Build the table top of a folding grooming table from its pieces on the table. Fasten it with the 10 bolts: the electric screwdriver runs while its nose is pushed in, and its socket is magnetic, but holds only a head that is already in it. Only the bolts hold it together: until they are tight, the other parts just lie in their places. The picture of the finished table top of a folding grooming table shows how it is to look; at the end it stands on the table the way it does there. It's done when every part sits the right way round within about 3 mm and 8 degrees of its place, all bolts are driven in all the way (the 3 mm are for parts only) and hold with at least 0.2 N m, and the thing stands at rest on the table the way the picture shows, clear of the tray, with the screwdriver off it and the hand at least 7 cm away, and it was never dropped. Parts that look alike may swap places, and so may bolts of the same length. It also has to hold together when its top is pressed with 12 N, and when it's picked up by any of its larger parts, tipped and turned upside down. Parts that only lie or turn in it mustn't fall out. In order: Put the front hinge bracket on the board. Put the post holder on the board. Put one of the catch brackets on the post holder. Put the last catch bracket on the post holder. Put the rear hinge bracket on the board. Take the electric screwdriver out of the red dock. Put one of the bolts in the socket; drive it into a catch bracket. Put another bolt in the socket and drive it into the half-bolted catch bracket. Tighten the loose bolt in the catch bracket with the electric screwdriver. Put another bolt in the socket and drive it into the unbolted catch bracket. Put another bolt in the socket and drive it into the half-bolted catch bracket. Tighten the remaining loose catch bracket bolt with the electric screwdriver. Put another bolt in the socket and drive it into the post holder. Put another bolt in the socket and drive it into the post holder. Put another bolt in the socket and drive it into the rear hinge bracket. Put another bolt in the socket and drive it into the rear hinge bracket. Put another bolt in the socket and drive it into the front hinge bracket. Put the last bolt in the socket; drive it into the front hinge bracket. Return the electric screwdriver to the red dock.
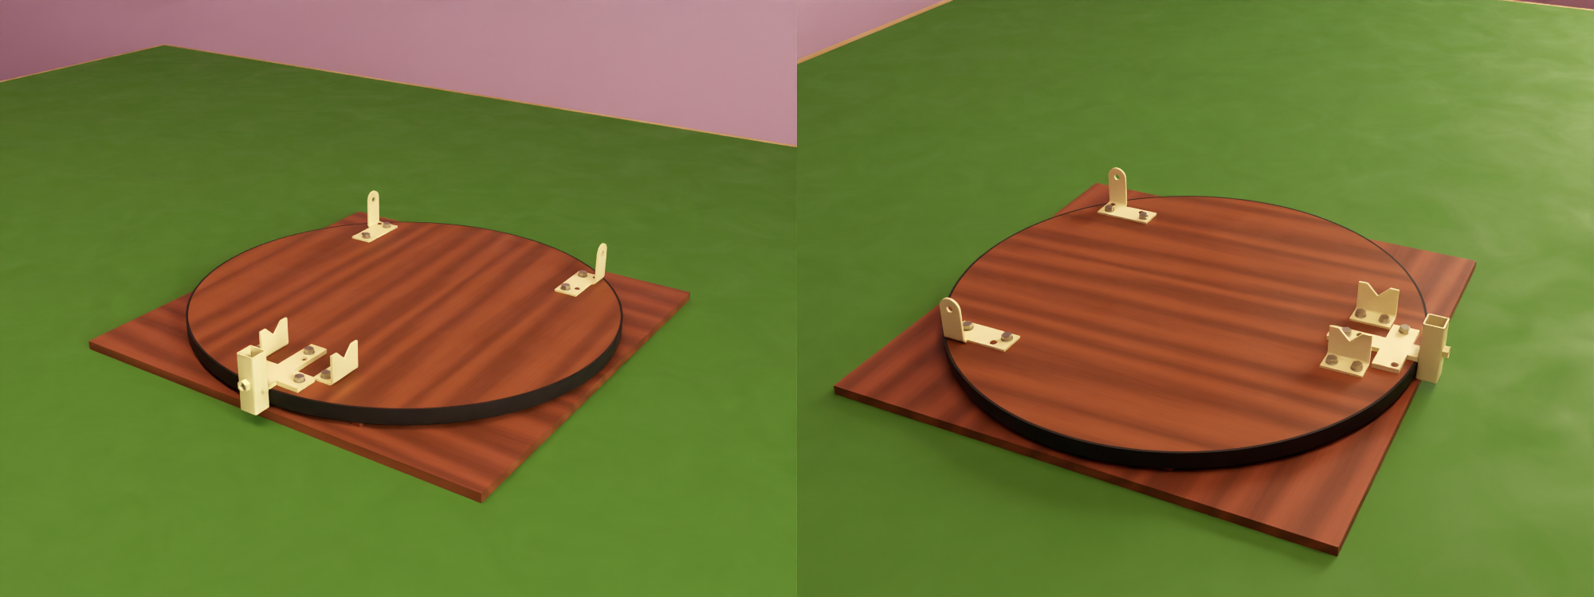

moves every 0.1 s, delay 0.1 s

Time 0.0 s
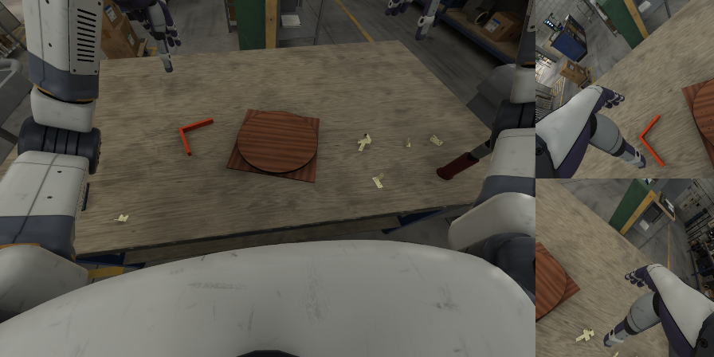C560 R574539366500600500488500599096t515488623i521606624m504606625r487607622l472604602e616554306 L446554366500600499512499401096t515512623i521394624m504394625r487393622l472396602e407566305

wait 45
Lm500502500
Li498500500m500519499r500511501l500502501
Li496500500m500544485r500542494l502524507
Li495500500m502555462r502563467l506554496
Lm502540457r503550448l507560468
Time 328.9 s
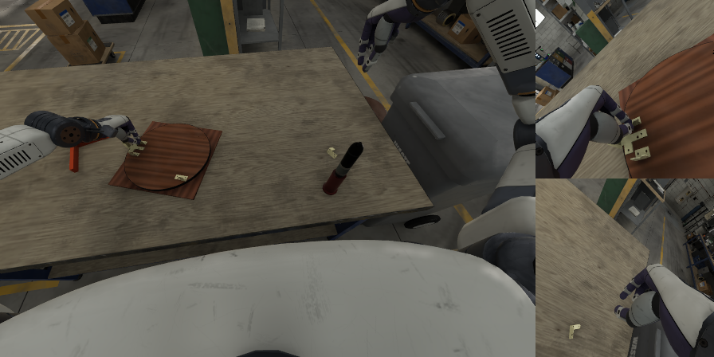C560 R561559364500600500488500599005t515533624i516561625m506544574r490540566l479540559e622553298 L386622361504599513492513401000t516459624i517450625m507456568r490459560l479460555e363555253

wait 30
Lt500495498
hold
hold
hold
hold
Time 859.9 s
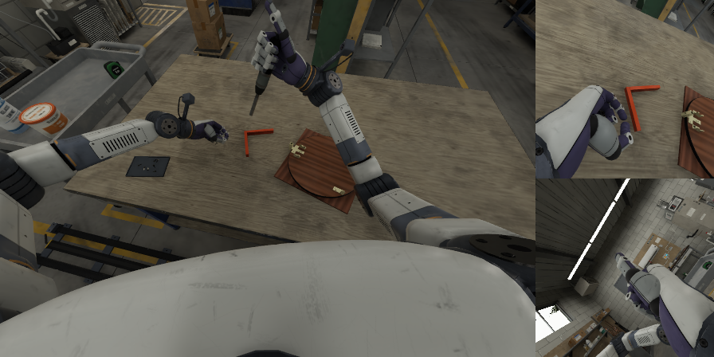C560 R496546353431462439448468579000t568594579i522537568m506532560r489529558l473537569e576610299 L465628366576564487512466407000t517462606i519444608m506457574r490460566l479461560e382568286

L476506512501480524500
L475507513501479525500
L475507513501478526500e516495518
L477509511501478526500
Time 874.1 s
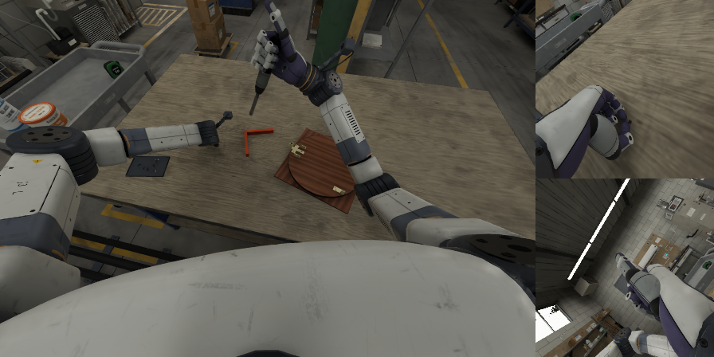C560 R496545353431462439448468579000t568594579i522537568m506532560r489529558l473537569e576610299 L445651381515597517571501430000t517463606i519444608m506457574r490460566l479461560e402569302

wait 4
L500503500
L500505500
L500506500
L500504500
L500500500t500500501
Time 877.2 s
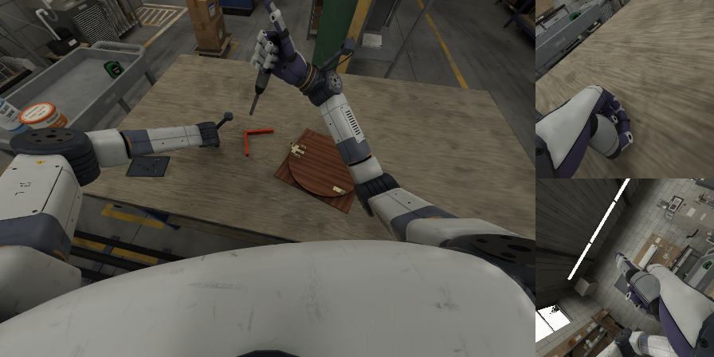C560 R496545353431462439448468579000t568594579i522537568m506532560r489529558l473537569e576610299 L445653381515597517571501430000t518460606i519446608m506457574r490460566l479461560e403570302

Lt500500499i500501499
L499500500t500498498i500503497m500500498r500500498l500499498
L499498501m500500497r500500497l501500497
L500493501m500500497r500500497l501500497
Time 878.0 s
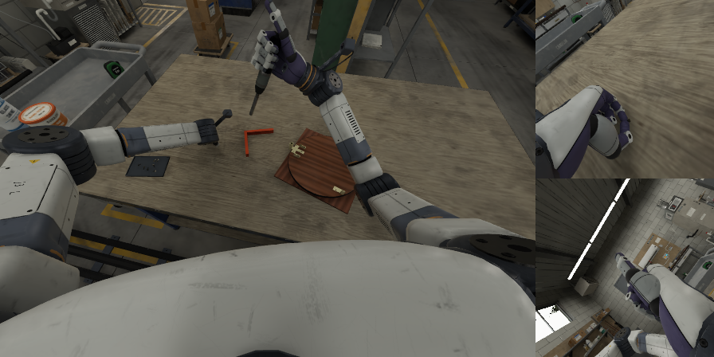C560 R496545353431462439448468579000t568594579i522537568m506532560r489529558l473537569e576610299 L445650381515597517571501430000t518460606i519447608m507457569r490460561l479461555e402568302

hold
Lm500499498r500499499l500499499
Lr499499499
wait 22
L500491499
L500478499
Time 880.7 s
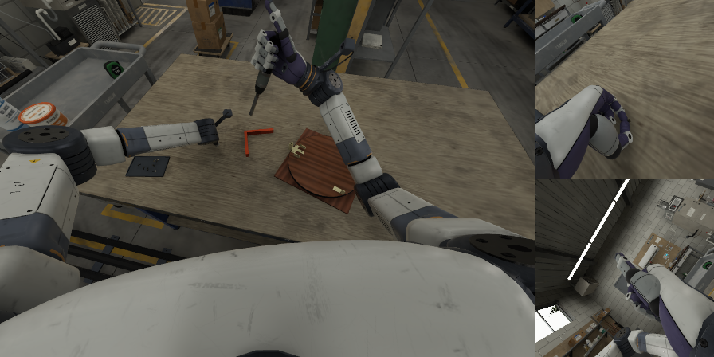C560 R496545353431462439448468579000t568594579i522537568m506532560r489529558l473537569e576610299 L445650381515597517571501430000t518460606i519447608m507455566r490458559l478459554e402568302

L503464498501503497500e486480496
L507456495501506492500
L513463490501510484500
L519478487502515476500e469494476
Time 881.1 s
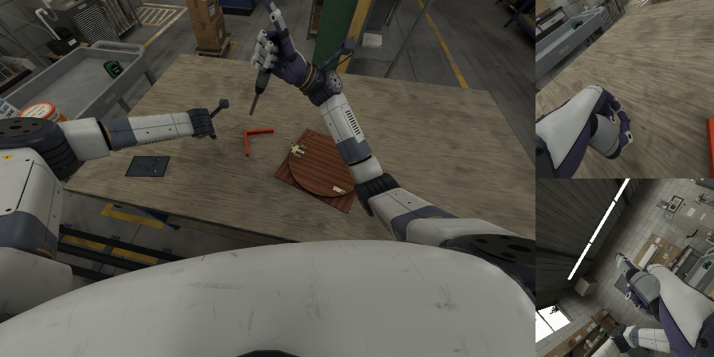C560 R496545353431462439448468579000t568594579i522537568m506532560r489529558l473537569e576610299 L446637380520596517569499427000t518460606i519447608m507455566r490458559l478459554e396562300

L523489485503519471500
L524493485503520470500
L522493486503518472500
L520494488502516475500
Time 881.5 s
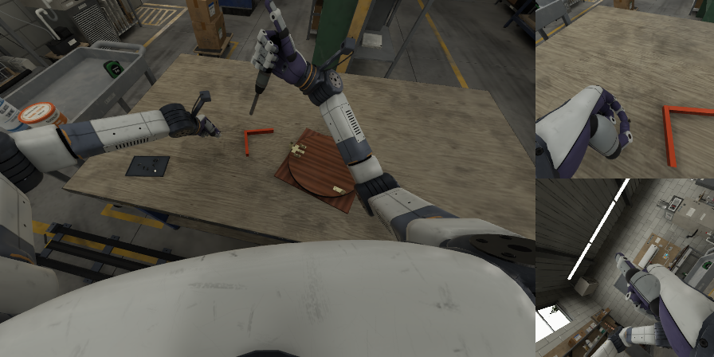C560 R496545353431462439448468579000t568594579i522537568m506532560r489529558l473537569e576610299 L457630374556582510545480413000t518460606i519447608m507455566r490458559l478459554e385561290

L518495490502514478500
L517497491502512480500e498508495
L515498493502511481500e499524491
R500499499 L514498493502510483500
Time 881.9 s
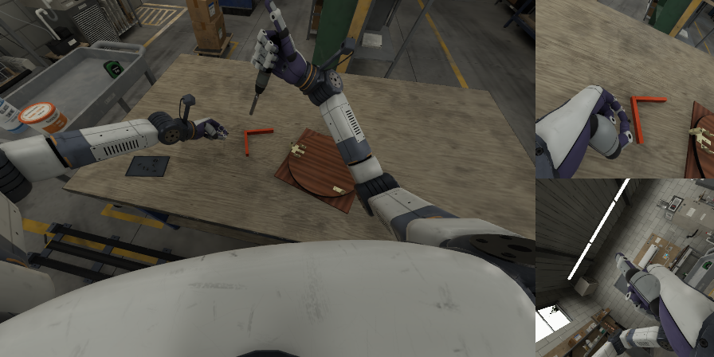C560 R496545353431462439448468579000t568594579i522537568m506532560r489529558l473537569e576610299 L466626369580560498519472406000t518460606i519448608m507455566r490458559l478459554e382563286

L514497493502511483500
L518496490503513480500
L522497488503515476500
L521497488503515476500
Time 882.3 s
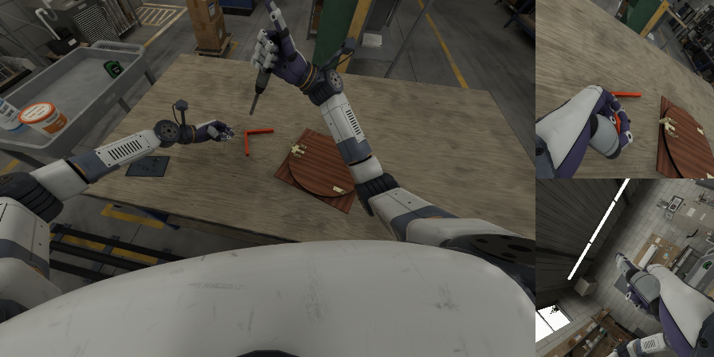C560 R496545353431462439448468579000t568594579i522537568m506532560r489529558l473537569e576610299 L473624365591538485496472404000t518460606i519448608m507456566r490458559l478459554e384581281

L519497490503513479500
L515498493502510483500
L513499494501508487500
L508499496
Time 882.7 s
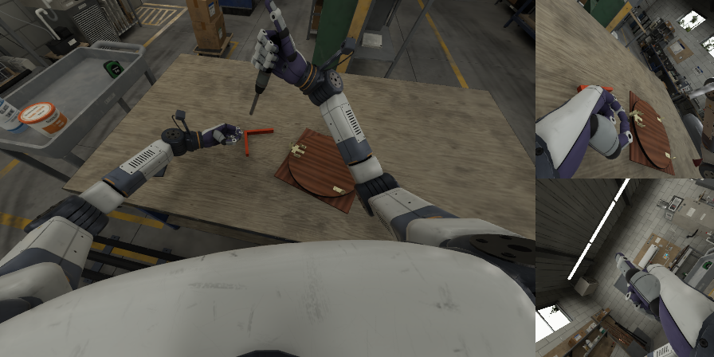C560 R496545353431462439448468579000t568594579i522537568m506532560r489529558l473537569e576610299 L480622361594511469472480406000t518460606i519448608m507456566r490458559l478459554e395599278

L503499498500502497500
hold
hold
hold
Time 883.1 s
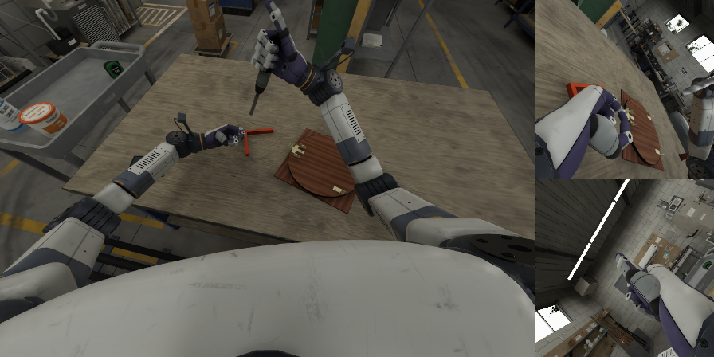C560 R496545353431462439448468579000t568594579i522537568m506532560r489529558l473537569e576610299 L482621360594505465466483408000t518460606i519448608m507456566r490458559l478459554e398601279

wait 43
Li501503498
hold
hold
hold
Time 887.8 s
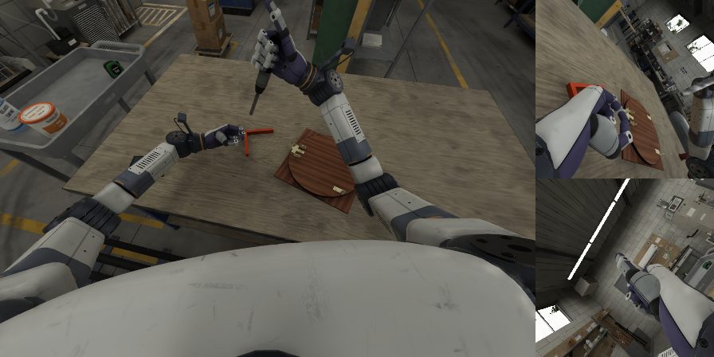C560 R496545353431462439448468579000t568594579i522537568m506532560r489529558l473537569e576610299 L482621360594505465466483408000t518460606i519448608m507456566r490458559l478459554e398601279

hold
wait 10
Lt501497499
hold
hold
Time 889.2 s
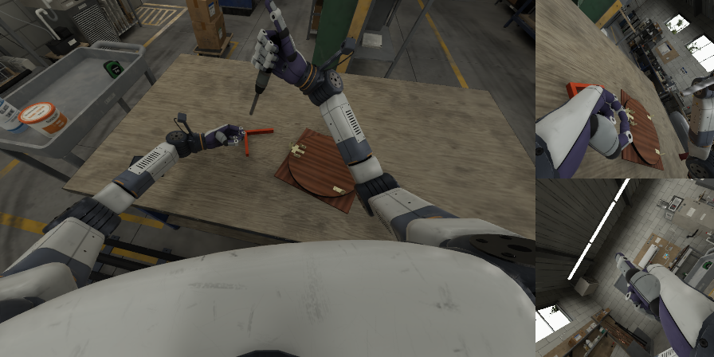C560 R496545353431462439448468579000t568594579i522537568m506532560r489529558l473537569e576610299 L482621360594505465466483408000t518460606i520448608m507456566r490458559l478459554e398601279

hold
hold
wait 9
R499502499501499500500 L500500500500500499500
R497511498502496500500 L501501500497503495500i500502499
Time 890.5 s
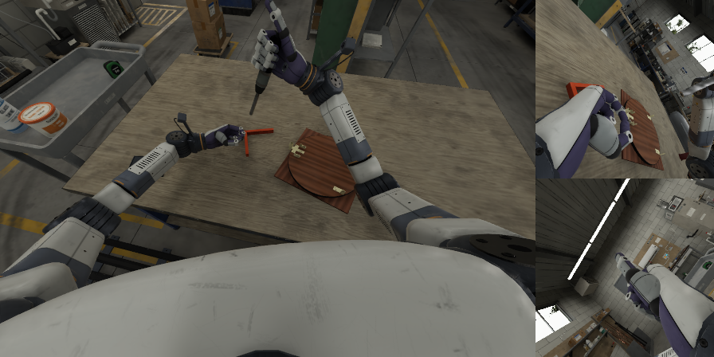C560 R496545353431462439448468579000t568594579i522537568m506532560r489529558l473537569e576610299 L482621360594505465466483408000t518460606i520448608m507456566r490458559l478459554e398601279

R495521496503493500500 L501501500494506491500
R494529495504490501500 L502501500493507489500e523511507
R494532495504489501500 L501501501494507490500
R494529494504490501500 L501502499495506492500e522510505
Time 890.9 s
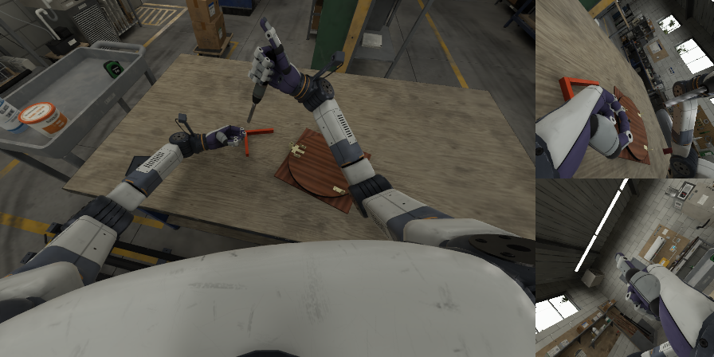C560 R494555351438464430440464572000t568594579i522537568m506532560r489529558l473537569e572612299 L482621359590491458457480412000t518460606i519448608m507456566r490458559l478459554e404604281

R494525495504492500500 L500500500496504493500
R495519496503493500500 L501501499
R496513497502495500500
R498507498
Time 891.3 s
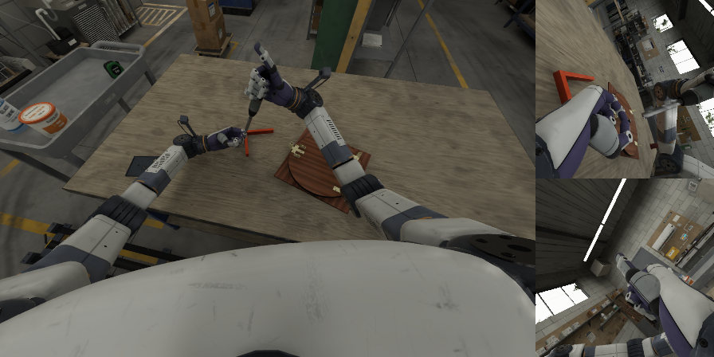C560 R492564349447466422433461563000t568594579i522537568m506532560r489529558l473537569e567612299 L482621359587482455451480415000t518460606i519448608m507456566r490458559l478459554e411607282

hold
hold
R500499499501500500500
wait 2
R500499500
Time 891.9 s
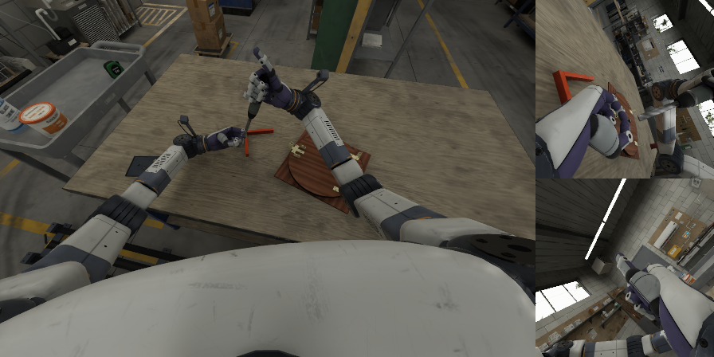C560 R492566349448467422432461562000t568594579i522537568m506532560r489529558l473537569e566612299 L482621359587482454451480415000t518460606i519448608m507456566r490458559l478459554e411607283

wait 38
L500498499
L501496499
L501495499
L501495500
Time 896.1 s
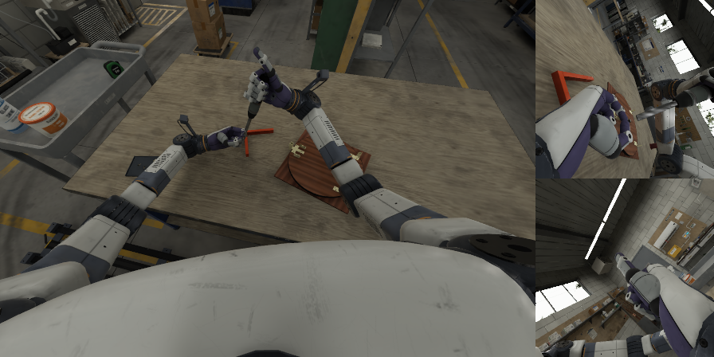C560 R492566349448467422432461562000t568594579i522537568m506532560r489529558l473537569e566612300 L483620359587482454451480415000t518460606i519448608m507456566r490458559l478459554e410607282

L501496500
L501496500
L501497500
L501498500
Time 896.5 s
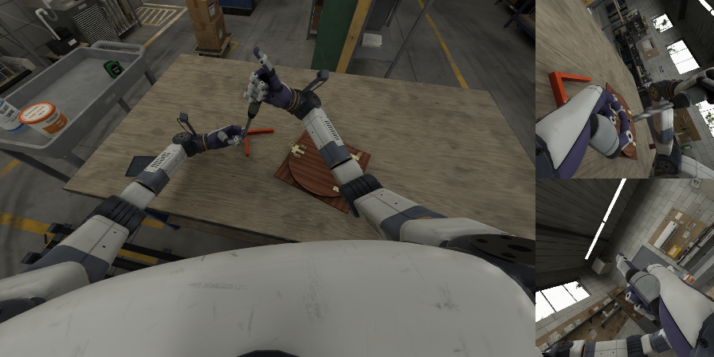C560 R492566349448467422432461562000t568594579i522537568m506532560r489529558l473537569e566612300 L483619359587482454451480415000t518460606i519448608m507456566r490458559l478459554e410606282

L501498500
hold
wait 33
Lt500497498
hold
